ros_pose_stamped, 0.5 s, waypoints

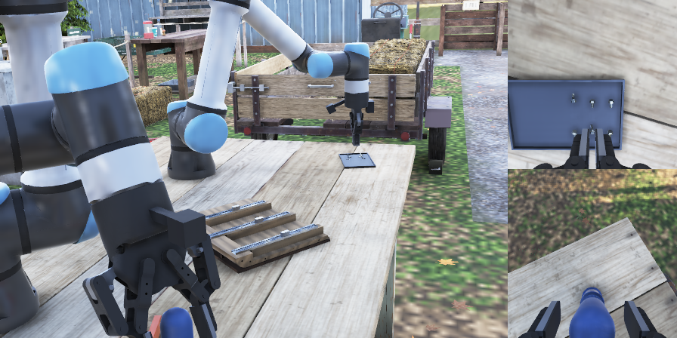R 564 -674 207, 37 -20 -91, -45 -89 1, 60. L 534 663 70, 0 -1 -100, -30 95 0, 6. Camera 804 -1100 524, -32 90 -30, 95 32 -5
right_pose: {position: {x: 0.5641, y: -0.6743, z: 0.2072}, orientation: {x: 0.950, y: -0.227, z: 0.208, w: 0.053}}
right_gripper: {position: 0.0600}
left_pose: {position: {x: 0.5338, y: 0.6633, z: 0.0696}, orientation: {x: 0.150, y: -0.989, z: 0.002, w: 0.002}}
left_gripper: {position: 0.0057}

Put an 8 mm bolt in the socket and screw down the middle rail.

right_pose: {position: {x: 0.5641, y: -0.6738, z: 0.2071}, orientation: {x: 0.950, y: -0.227, z: 0.209, w: 0.053}}
right_gripper: {position: 0.0163}
left_gripper: {position: 0.0073}
